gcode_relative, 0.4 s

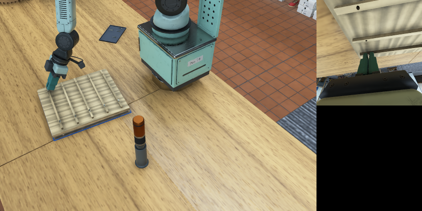R 490 -191 61, 51 -7 -86, 10 99 -2, 6. Camera 645 818 912, -39 -57 -73, -82 57 -1

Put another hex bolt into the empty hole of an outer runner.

G91 G1 X-0.4 Y0.3 Z-7.6 A0.0 B0.0 C0.0 S0.0
